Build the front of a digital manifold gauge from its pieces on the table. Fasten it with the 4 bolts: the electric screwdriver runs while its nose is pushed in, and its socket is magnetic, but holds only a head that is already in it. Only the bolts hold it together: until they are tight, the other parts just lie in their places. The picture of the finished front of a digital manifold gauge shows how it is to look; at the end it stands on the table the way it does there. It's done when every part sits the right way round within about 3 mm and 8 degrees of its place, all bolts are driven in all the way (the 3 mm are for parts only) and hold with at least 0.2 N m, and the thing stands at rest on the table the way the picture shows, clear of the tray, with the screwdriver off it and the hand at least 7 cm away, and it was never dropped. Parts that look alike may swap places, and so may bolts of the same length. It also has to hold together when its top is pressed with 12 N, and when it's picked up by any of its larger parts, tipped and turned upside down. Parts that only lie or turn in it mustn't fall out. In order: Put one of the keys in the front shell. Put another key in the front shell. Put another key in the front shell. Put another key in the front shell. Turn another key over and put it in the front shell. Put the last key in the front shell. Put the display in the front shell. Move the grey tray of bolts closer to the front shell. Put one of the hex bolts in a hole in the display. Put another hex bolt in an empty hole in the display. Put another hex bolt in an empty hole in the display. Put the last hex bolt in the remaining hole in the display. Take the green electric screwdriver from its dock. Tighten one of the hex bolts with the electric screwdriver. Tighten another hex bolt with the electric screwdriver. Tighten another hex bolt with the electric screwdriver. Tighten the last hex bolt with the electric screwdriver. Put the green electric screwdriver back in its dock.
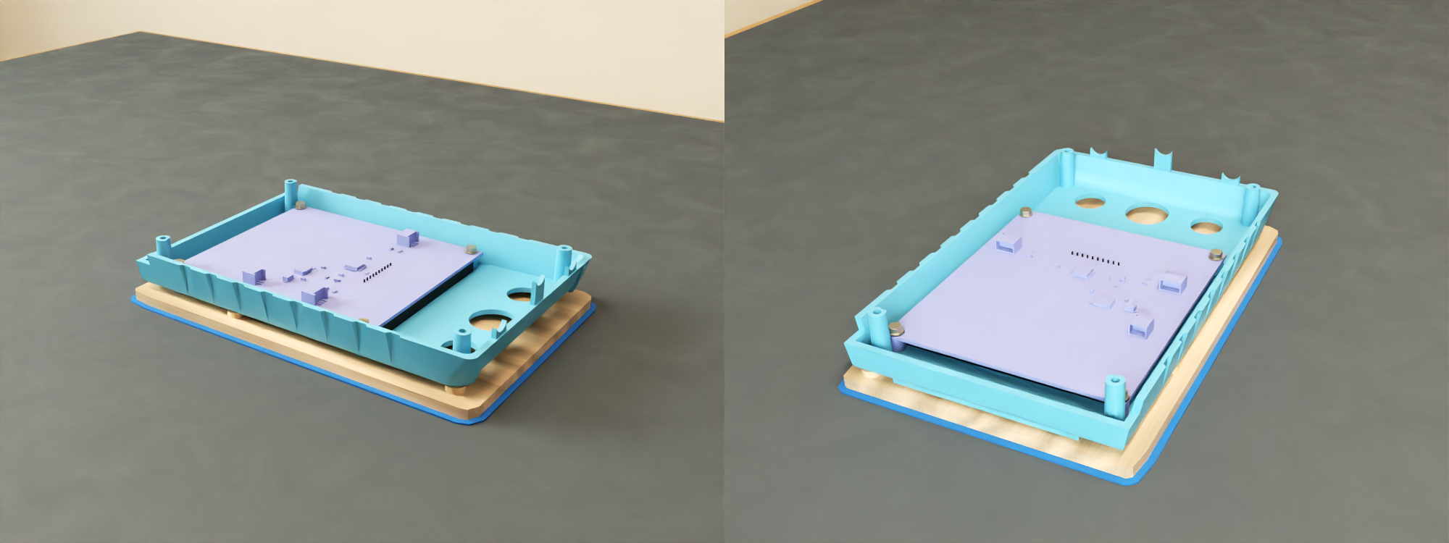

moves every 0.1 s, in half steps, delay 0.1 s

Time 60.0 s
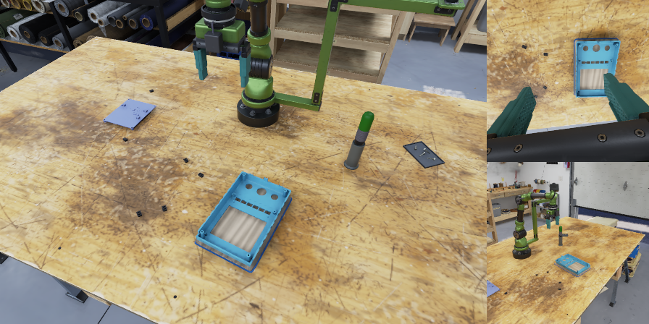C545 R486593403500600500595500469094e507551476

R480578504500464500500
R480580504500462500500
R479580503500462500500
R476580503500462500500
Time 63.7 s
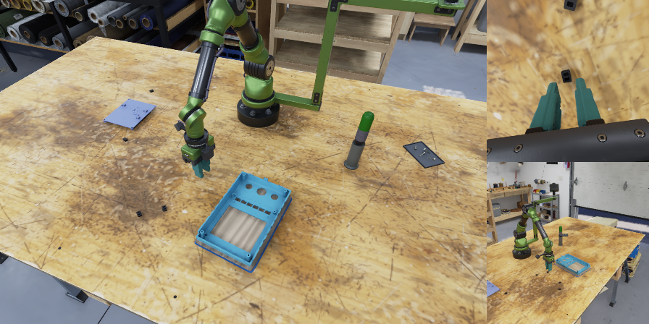C545 R463676405500600501558499581023e488562453

R501516501
R501518501
R500516500
R500514500
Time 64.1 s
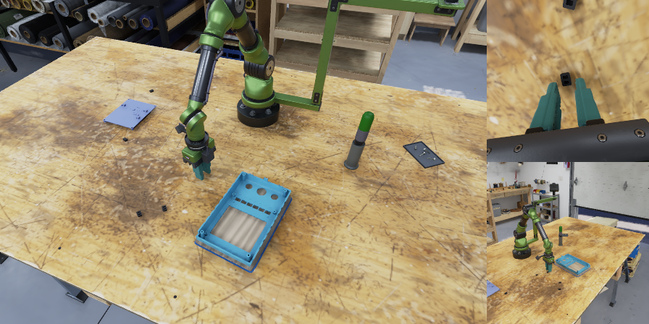C545 R464679406500600501558499581023e487564451

hold
hold
hold
R500500500499500501495
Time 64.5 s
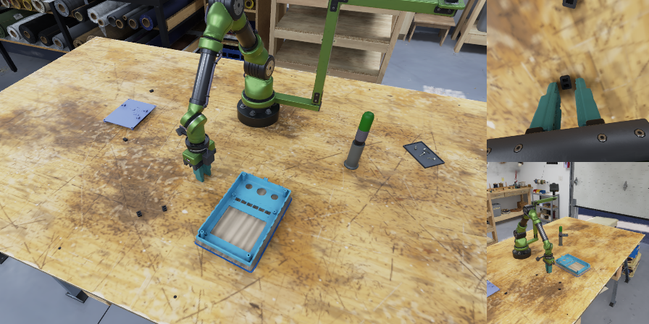C545 R464681406500600501558499581023e487564451

hold
R500500500500500500500
hold
R500500500500500500495
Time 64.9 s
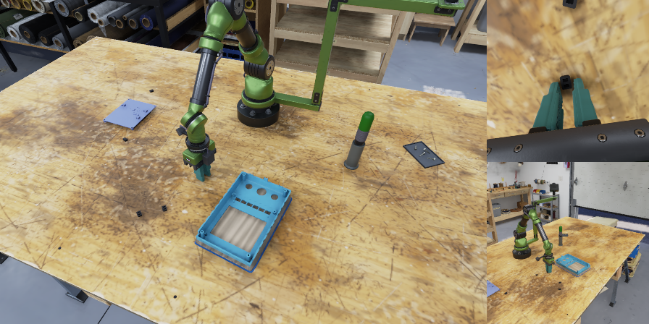C545 R464681406500600500558500582018e487564451

hold
R500500500500500500496
hold
R500500500500500500496
